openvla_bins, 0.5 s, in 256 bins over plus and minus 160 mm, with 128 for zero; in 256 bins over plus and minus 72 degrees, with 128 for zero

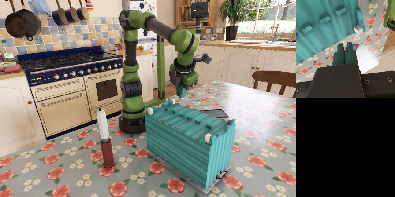R 127 -20 676, 7 64 77, -56 -61 56, 6. Camera 500, -5 -92 -39

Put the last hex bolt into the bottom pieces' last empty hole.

60 150 87 133 141 100 0
